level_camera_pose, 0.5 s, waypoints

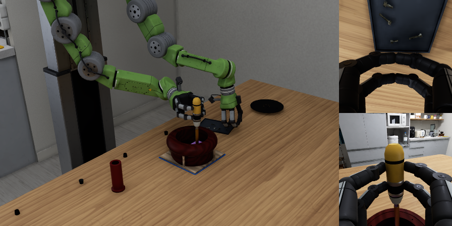R 66 672 1401, 44 -1 -90, -90 0 -44, 22, tips 18 -20 145, 18 18 145, -18 19 145, -18 -19 145. L 235 856 1628, 17 98 -8, 46 0 89, 0, tips 18 5 130, 18 -6 130, -18 -6 130, -18 6 130. Base. Camera 883, -2 43 90, 100 4 0
R517668600544499410410500456022t500500500i500500500m500500500r500500500 L559714657517598492546500589000t500500500i500500500m500500500r500500500 B500500500

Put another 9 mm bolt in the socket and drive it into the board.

R515668599544499410410500456008t500528486i499461477m499461478r499541475 Lt500492495i500512492m500514491r500486491
